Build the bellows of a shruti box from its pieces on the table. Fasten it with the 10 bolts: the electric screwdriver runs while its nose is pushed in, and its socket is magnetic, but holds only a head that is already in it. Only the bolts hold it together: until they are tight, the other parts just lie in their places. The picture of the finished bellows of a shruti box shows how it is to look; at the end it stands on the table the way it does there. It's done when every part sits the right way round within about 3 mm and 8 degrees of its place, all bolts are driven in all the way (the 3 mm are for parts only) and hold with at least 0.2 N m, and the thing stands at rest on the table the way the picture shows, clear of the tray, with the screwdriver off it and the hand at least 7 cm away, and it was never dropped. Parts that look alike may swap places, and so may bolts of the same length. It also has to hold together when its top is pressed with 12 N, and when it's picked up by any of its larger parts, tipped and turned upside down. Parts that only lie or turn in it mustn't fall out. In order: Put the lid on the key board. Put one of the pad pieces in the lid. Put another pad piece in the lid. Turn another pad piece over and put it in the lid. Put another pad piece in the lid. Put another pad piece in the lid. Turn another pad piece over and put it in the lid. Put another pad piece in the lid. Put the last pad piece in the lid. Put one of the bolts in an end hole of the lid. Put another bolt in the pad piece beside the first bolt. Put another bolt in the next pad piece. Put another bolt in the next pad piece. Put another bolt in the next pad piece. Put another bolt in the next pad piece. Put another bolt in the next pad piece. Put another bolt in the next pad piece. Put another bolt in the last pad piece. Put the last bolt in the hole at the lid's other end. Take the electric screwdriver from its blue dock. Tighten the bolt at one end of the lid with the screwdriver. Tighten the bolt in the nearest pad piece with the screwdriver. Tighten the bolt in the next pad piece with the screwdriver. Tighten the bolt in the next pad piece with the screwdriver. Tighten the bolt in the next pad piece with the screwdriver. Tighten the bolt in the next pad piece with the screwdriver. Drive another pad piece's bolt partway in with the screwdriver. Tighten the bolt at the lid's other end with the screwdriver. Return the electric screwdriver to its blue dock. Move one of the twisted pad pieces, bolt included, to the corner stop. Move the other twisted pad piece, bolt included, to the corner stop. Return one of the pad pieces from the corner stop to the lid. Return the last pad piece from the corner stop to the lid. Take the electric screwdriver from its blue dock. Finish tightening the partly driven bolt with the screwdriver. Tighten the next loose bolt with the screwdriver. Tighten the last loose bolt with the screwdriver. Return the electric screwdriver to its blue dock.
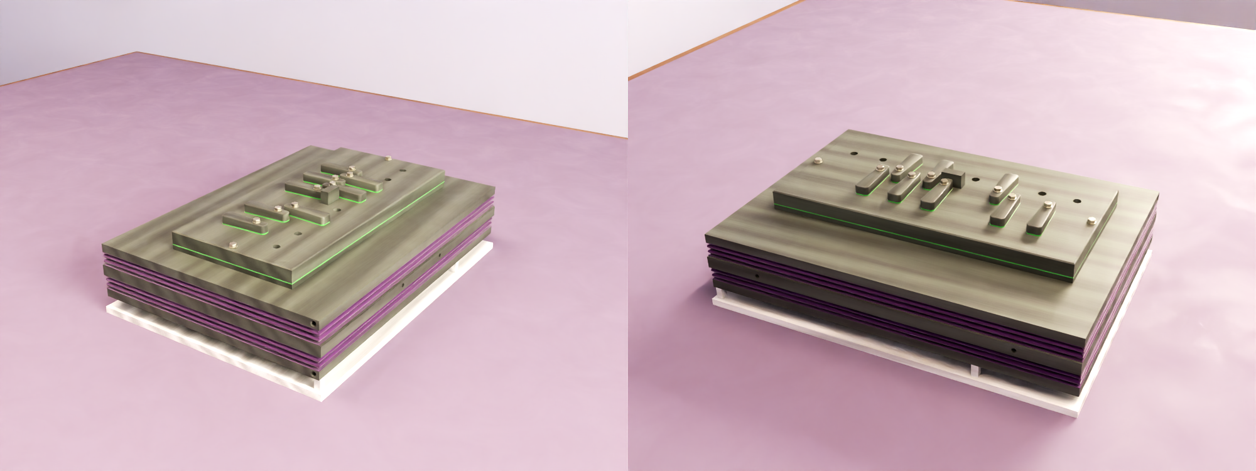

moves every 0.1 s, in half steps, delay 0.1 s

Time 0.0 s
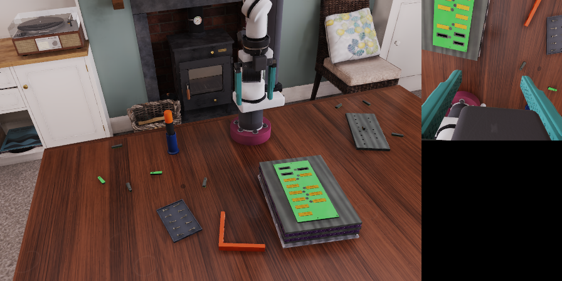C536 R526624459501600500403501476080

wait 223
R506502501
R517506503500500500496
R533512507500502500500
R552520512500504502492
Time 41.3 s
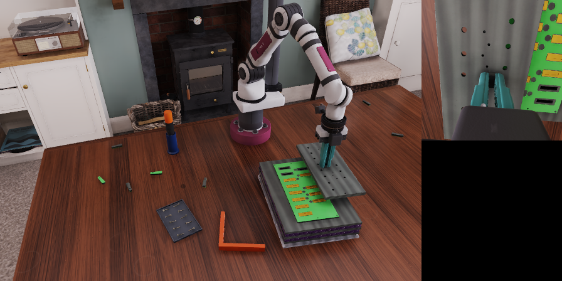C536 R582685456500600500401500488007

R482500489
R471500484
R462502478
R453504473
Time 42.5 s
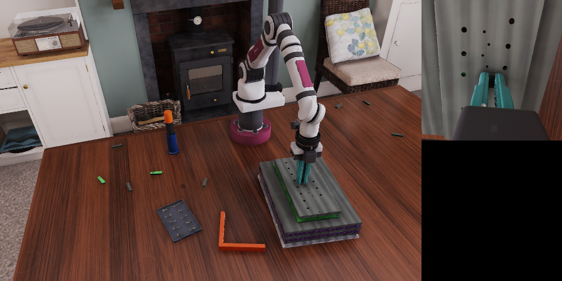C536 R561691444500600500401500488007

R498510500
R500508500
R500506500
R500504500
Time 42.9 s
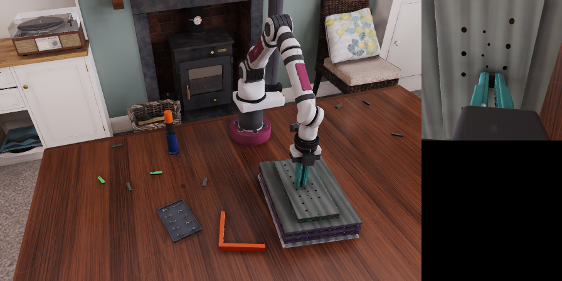C536 R561692444500600500401500488007

R500502500
R500504500
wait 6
R500502500
R500500500500500500515
R500498500500500500512
hold
hold
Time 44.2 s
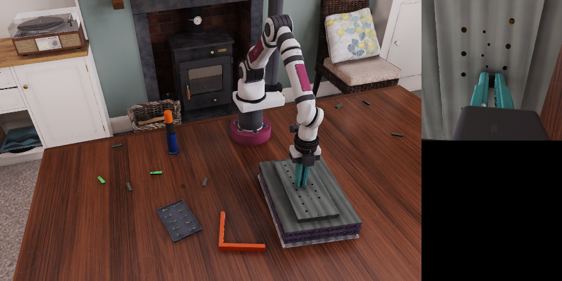C536 R561692444500600500401500488014

hold
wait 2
R500496500
R500490498500500500507
R498480498
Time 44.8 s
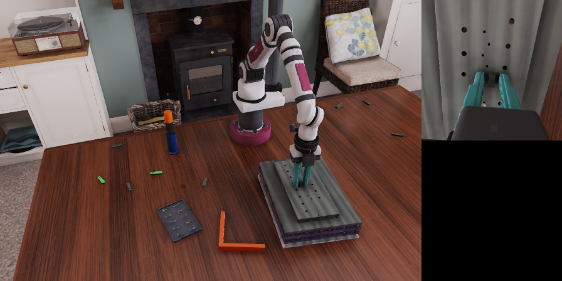C536 R561692444500600500401500488019

R498472502500500500513
R500466502
R502464502
R502470502
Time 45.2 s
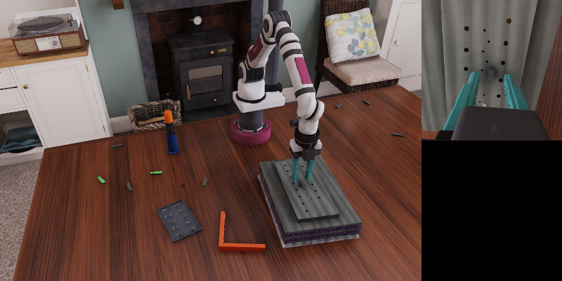C536 R561685444500600500401500488032

R502480500
R500488498
R500496498500500500505
R500500500
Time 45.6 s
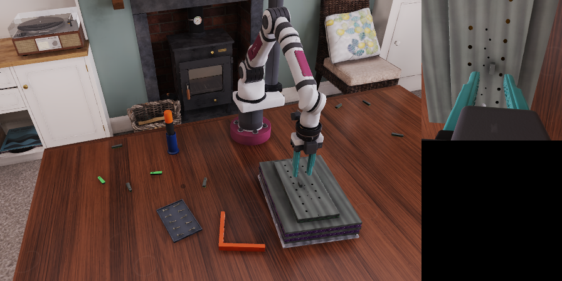C536 R561681444500600500401500488032

hold
R500500500500500500497
hold
hold
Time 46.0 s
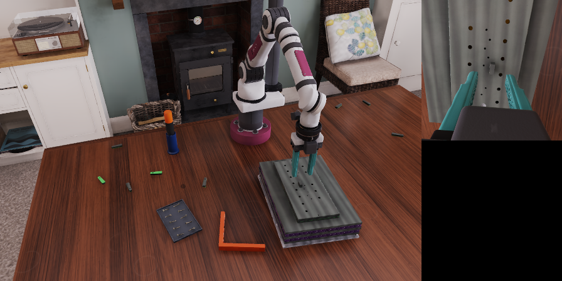C536 R561681444500600500401500488034

hold
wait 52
R505500505502500500500
R514498512
R528494524506498499504
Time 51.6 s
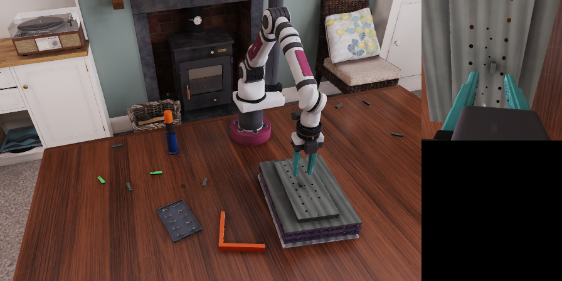C536 R563681445500600501401500488034

R546490537510494498500
R563488551512492496503
R575488563514492496500
R582490572516492496500
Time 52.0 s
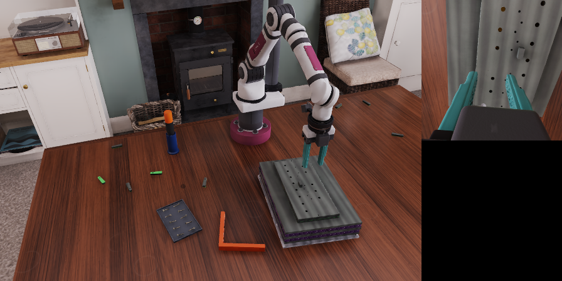C536 R575679456501600508402503483037

R583492578517490495500
R579492581518490497503
R576492587518492497500
R573494590518492499500
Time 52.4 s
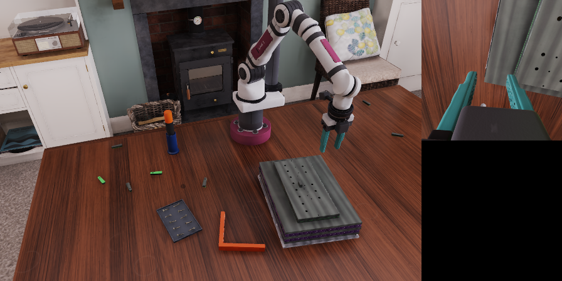C536 R592677473502598520403506477040

R571494590518490499500
R566498587518490499503
R562502586518490501500
R560506588518490501500
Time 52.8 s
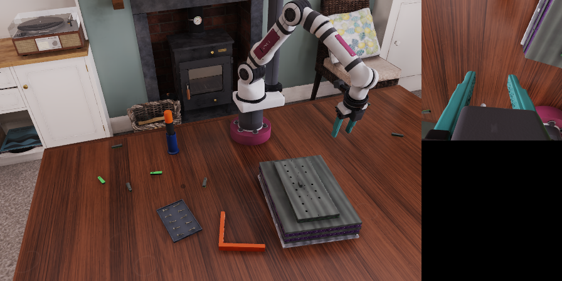C536 R608677495497594533405508469043

R559506592518490501500
R555508597517490503503
R552510599517490503500
R548512600517490503500
